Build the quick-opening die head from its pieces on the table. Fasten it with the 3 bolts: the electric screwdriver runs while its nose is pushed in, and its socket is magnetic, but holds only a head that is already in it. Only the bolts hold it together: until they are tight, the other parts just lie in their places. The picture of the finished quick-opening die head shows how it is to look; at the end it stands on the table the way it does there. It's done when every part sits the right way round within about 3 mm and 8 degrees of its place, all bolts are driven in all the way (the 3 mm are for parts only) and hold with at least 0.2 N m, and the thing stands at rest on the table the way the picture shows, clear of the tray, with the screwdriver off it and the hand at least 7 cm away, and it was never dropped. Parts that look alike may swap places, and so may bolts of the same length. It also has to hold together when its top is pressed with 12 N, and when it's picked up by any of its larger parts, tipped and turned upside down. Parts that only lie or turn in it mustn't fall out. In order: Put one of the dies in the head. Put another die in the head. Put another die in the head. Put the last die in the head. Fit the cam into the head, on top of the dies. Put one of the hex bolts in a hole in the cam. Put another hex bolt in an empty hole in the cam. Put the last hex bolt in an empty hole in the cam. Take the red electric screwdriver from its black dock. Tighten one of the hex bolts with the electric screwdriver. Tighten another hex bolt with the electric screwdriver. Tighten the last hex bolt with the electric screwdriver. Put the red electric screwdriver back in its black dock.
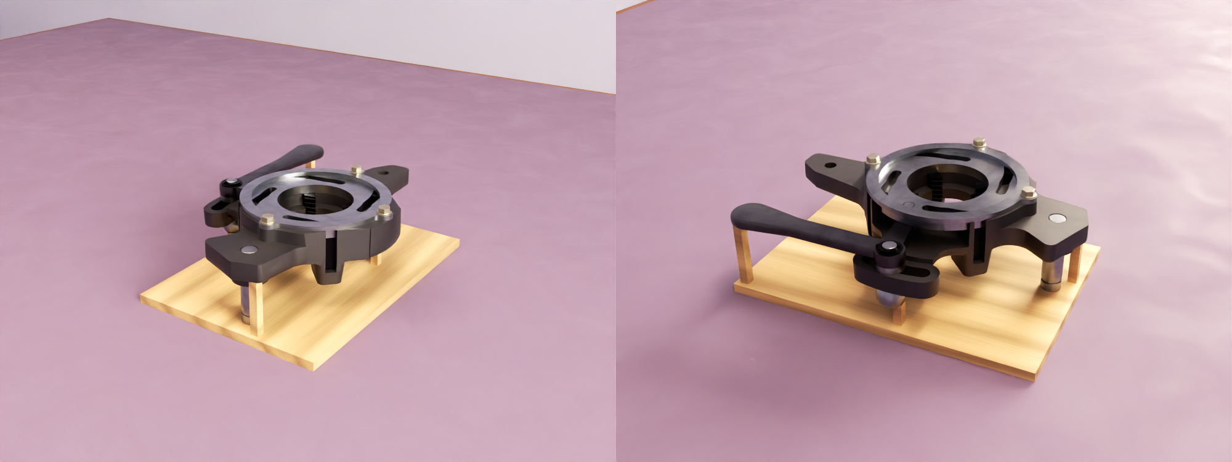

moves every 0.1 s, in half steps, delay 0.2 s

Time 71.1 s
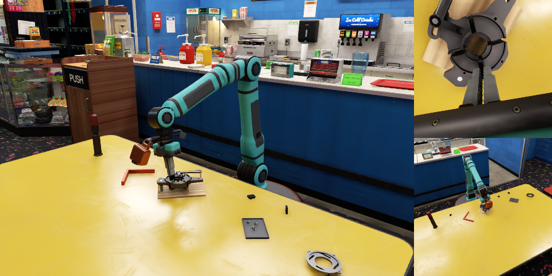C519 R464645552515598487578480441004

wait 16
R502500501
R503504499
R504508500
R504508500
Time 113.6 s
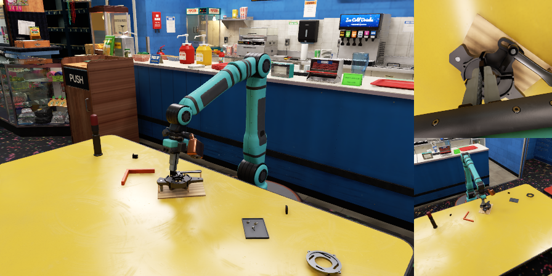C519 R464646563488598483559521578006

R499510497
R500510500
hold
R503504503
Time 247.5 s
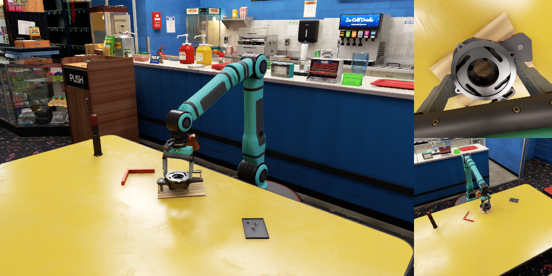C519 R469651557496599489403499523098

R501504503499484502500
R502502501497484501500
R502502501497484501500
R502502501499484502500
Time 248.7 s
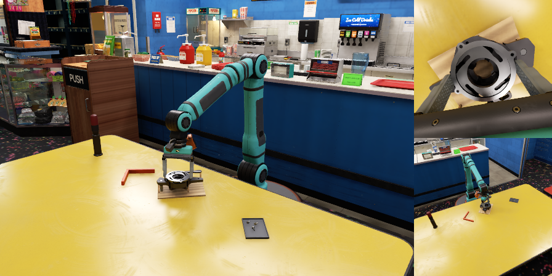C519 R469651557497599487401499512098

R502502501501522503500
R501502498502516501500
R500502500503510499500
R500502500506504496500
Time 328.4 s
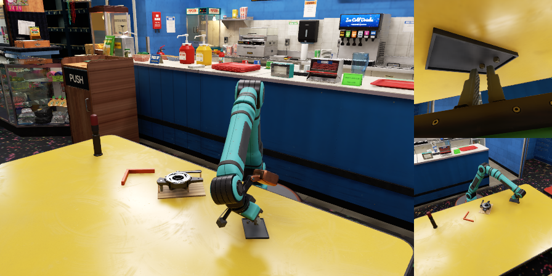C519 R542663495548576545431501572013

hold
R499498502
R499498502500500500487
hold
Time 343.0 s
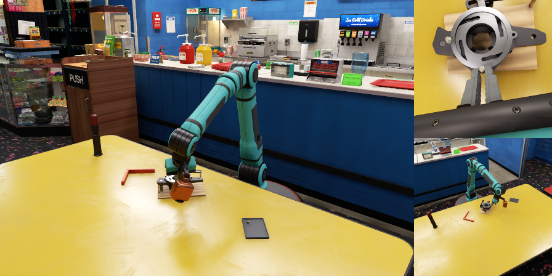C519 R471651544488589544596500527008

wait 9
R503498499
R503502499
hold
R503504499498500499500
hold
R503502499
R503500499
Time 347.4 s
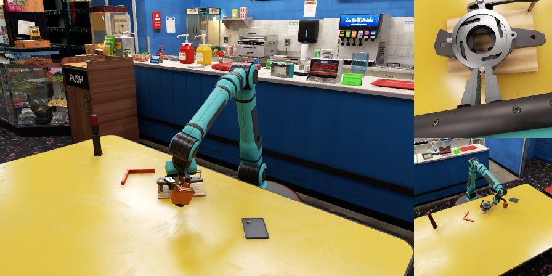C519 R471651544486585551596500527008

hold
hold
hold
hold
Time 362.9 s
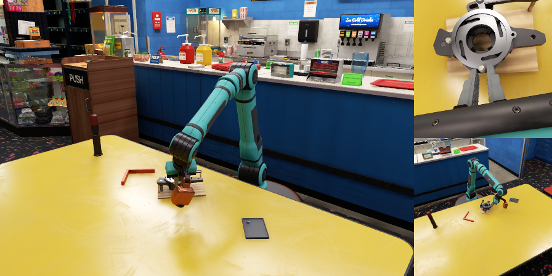C519 R472651544486585551596500527014

R521454485488478497500
R543470470482456492500
R561488456473436487503
R579504446467420480500
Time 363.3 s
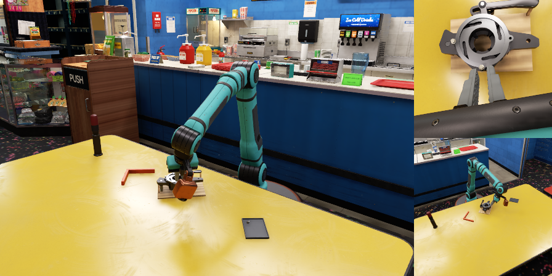C519 R474645542483587545593500536014

R587514443466410473495
R591516438466406468500
R593518437470404464500
R597520434474404459500
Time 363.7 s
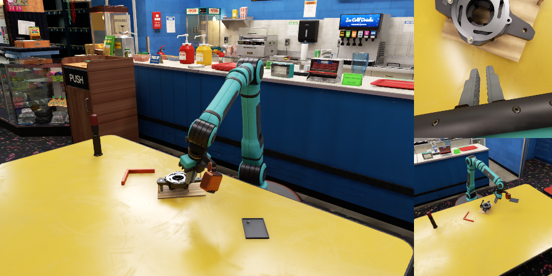C519 R484646534478594525574499568012

R597520434479404457500
R596522436484404454500
R594522435491404453500
R594520435496404453500
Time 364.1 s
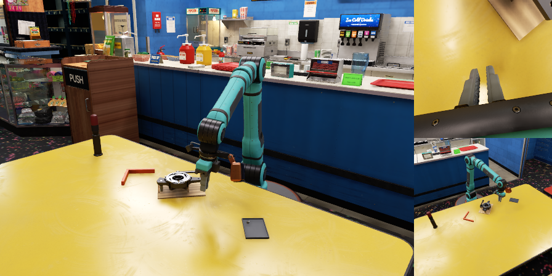C519 R500649523494600502525500597012

R595520433503404451500
R595518433509404452500
R594518435515404454500
R595520433522404457500
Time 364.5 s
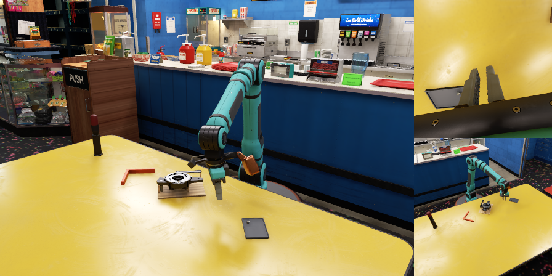C519 R513652514514599503481500598012

R594520435526406459500
R588522439530412465500
R578524448528424470500
R557528463521444481500
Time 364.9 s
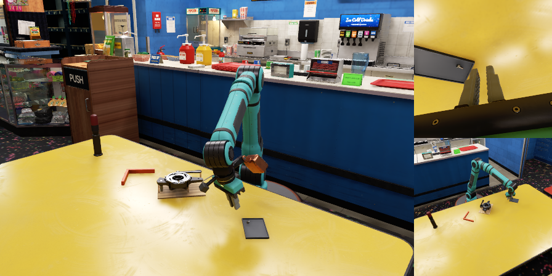C519 R527655504528593524435500576012

R535530478514466488500
R516522492
hold
R502504501
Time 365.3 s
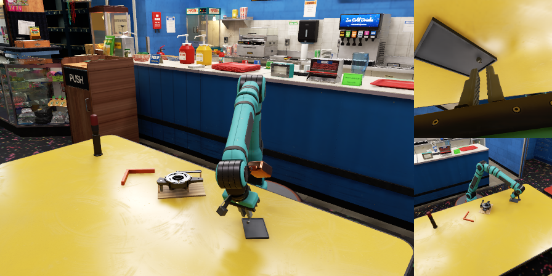C519 R535660498528586542416501554012

hold
hold
hold
hold
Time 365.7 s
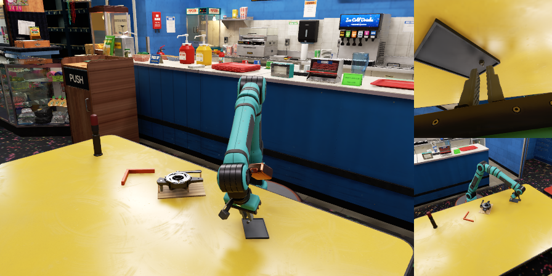C519 R536661497528586543415501553012

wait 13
R500506504500498500500
R501516507
R502522510
R502522510
R503514508
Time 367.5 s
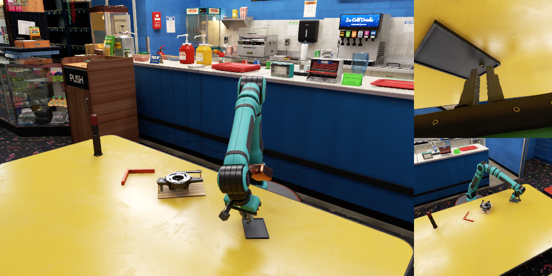C519 R536662498527586543415501552012

hold
hold
hold
R499498502500500500488
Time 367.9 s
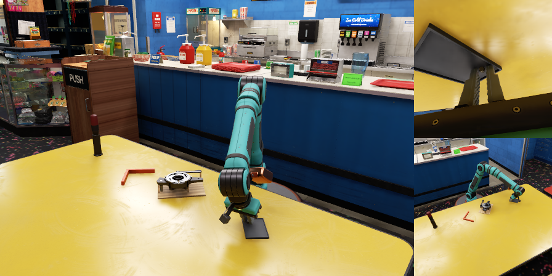C519 R537665499527586543415501552012

hold
hold
hold
hold
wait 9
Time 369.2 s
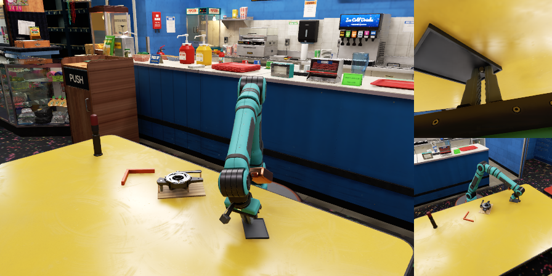C519 R537665499527586543415501552008

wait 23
R498490504
R498474504
R491454511497504503500
R478434526488510508500
R458430550479520515500
R434440576466530525500
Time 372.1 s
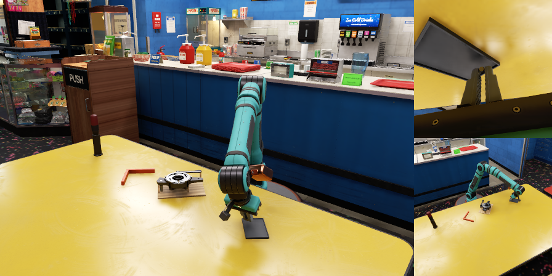C519 R536662499527586543415501553008

R417456595458538533500
R408464607453544539500
R404468612454546544500
R404472612457546547500
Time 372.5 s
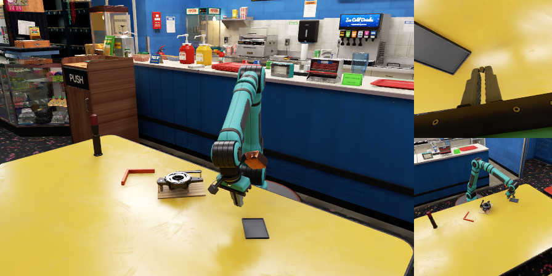C519 R527653510521595524424500565008

R401474613460546550500
R401474613463546554500
R400472615465546557500
R403472613469546559500
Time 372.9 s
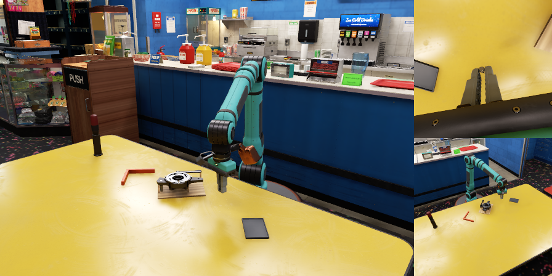C519 R512649527500600499443501582008

R403472613473546560500
R402472611477548560500
R407478604480544559500
R417490589485538552500
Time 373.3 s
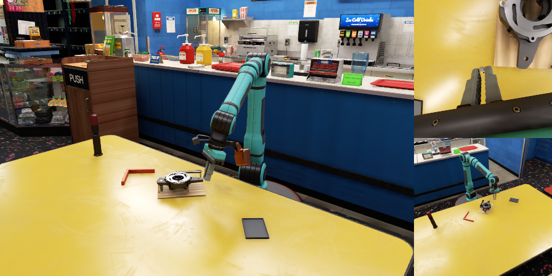C519 R497645544469594488464501593008

R437508569489530541500
R458524543
R477530523498510514500
R492524510
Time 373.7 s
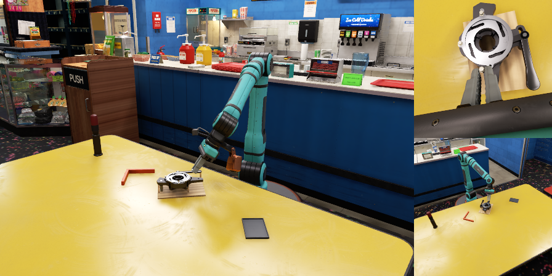C519 R485645558444582490484501599008

hold
hold
hold
hold
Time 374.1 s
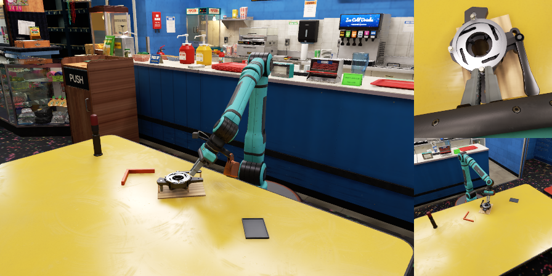C519 R483648559440579491486501599008

R499498502
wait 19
R501500503
R503504503
R503506503497500501500
hold
R502502501
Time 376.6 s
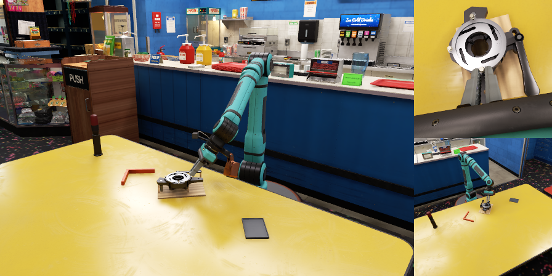C519 R483649560440579491486501599008

R500502500500500500500
hold
R498500499
hold
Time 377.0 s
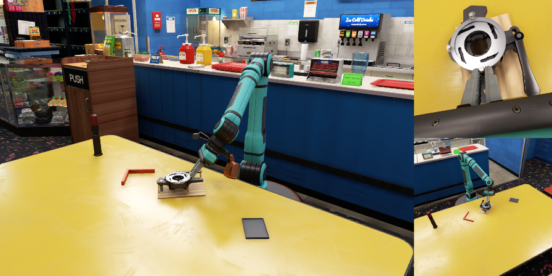C519 R483649560439579491487502599008

R496500500
R497500501499500502500
R497500501498500504500
R499500502500500506500
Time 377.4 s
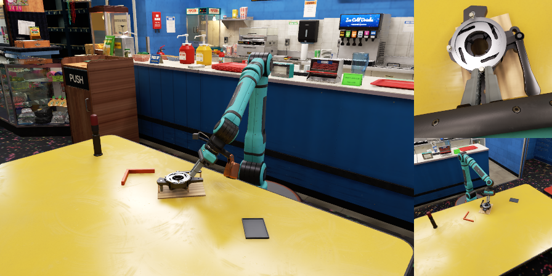C519 R483649559439579491487501599008

R499500502499500508500
R501502503500500511500
R501500503499500513500
R501500503498500510500
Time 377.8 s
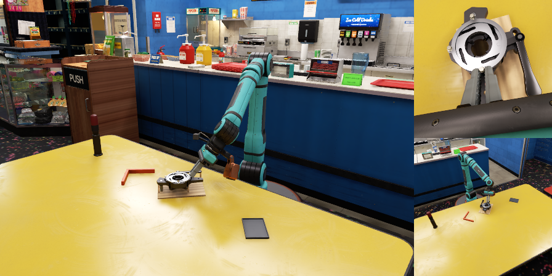C519 R483650559437577490486502599008

hold
R502500501
R502502501
hold
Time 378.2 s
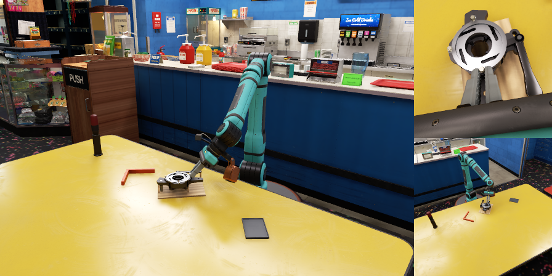C519 R483650560433574490487501599008

hold
hold
hold
hold
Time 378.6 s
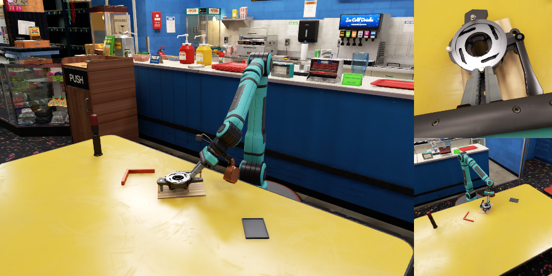C519 R483651559433574490487501599008

hold
hold
hold
hold
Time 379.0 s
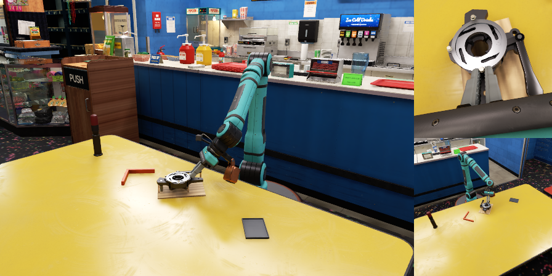C519 R483651559433574490487501599008

hold
hold
hold
hold
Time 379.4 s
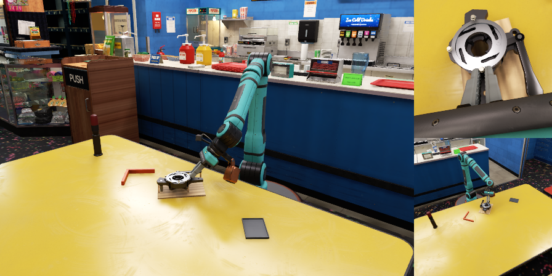C519 R483651559433574490487501599008

hold
hold
hold
hold
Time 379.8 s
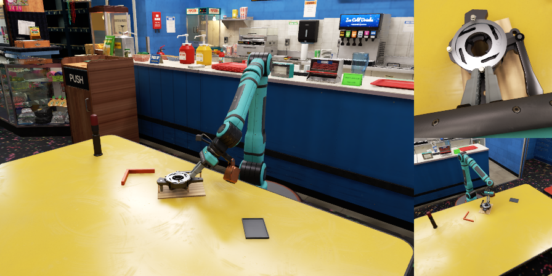C519 R483651559433574490487501599008

hold
R501500503
hold
R502502501
hold
hold
R502500501
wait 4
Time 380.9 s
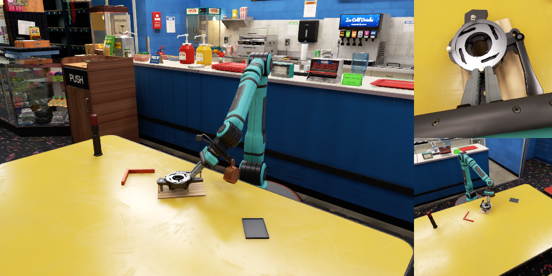C519 R483651559433573490487501599008

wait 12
R502500501501500498500
R502496501502500494500
R504494502502498490500
R504492502502498486500
R504492502502500484500
hold
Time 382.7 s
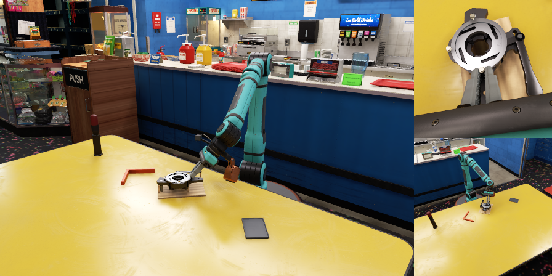C519 R483650559436576490486501599008

hold
R504496502
hold
hold
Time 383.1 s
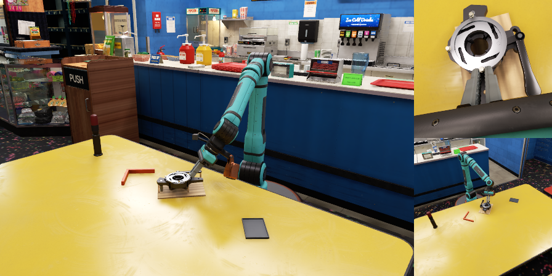C519 R483650559440579491486501599008

hold
hold
hold
hold
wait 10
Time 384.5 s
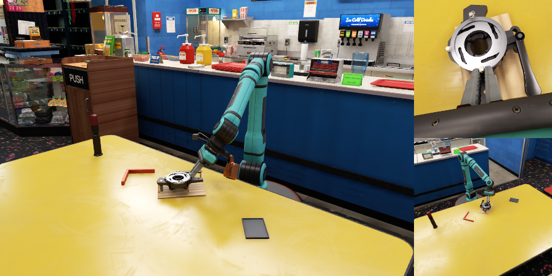C519 R483650559440579491486501599008

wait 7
R506498502498498499500
R506502502
hold
R506504502
hold
hold
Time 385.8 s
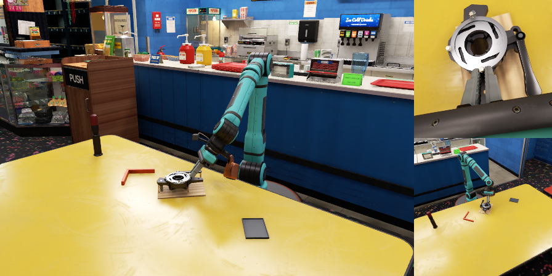C519 R483650559439579490486502599008

R503498503
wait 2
R501500503
hold
R500500500
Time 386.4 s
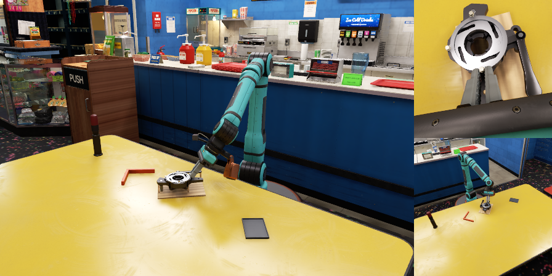C519 R483651559440579490485502599008

hold
R503500499
R504500502
hold
R505500504
R502500505
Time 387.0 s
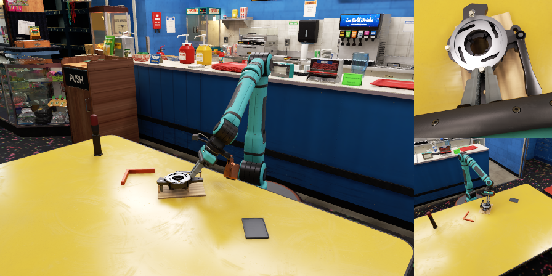C519 R483651559440579490486501599008

hold
R500500504
R500500504502500501500
R501500503501500503500
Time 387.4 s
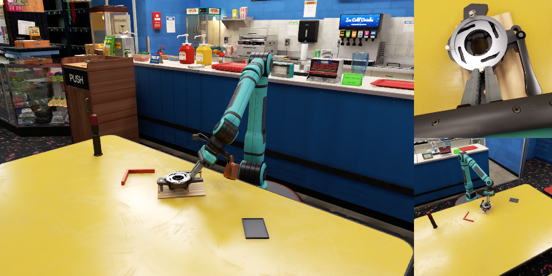C519 R483651559440579489485502599008

R501500503500500506500
R502502501498500510500
R502502501497500512500
R504502502500500511500
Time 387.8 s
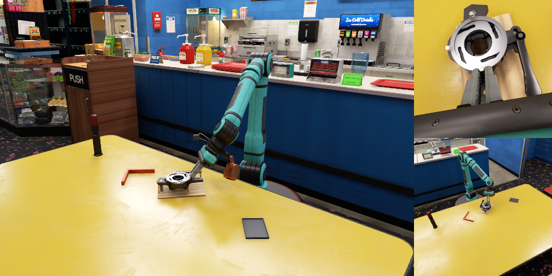C519 R483651560438578490485501599008

hold
R503500503500500504500
hold
hold
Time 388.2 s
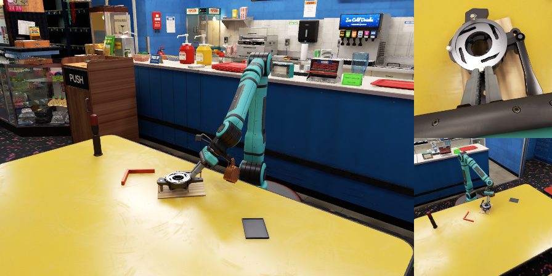C519 R483651560434574489485501599008

hold
hold
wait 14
R503500503501500498514
R503500503501500498506
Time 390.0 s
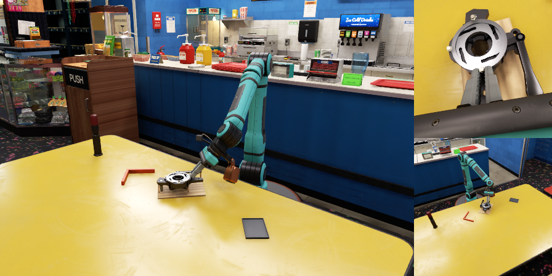C519 R483651560433573489485501599008

hold
hold
R500498500
hold
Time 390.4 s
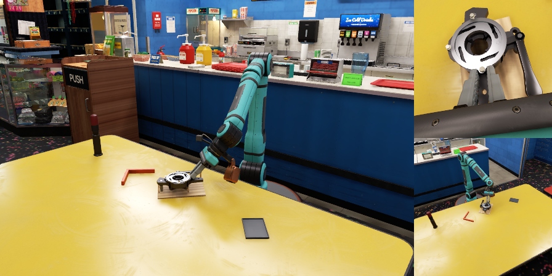C519 R483651560433574489485501599014

hold
hold
hold
hold
